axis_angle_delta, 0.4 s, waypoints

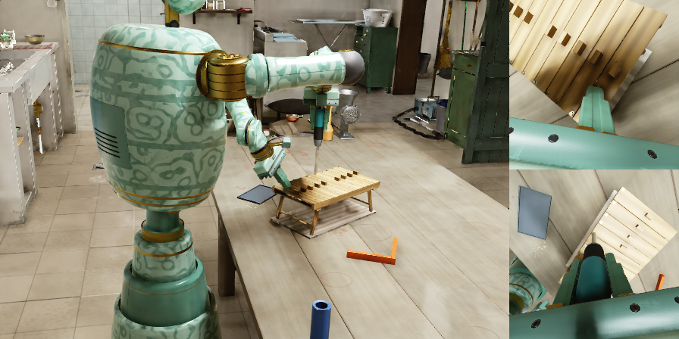R 512 -142 1040, 0 0 -100, 71 -71 0, 31. L 336 -176 891, 50 -29 -82, -85 -32 -41, 0. Base. Camera -816 -1275 1507, 64 69 -34, 74 -67 2

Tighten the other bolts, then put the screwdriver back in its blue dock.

right position: 0.0 0.0 0.1; gripper: 0.0
left position: 0.0 0.1 -0.2; rotation: 0.64 0.76 0.15 0.2; gripper: 0.2
